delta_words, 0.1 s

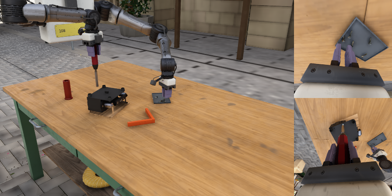R -270 302 1302, 0 100 1, 54 -1 84, 30. L 102 558 1359, -1 100 -1, -47 0 88, 15. Base. Camera 1363, -1 39 92, 100 2 0

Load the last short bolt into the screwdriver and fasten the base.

R up 1 close 30 L right 1 down 12 near 2 cw 5 B500500500
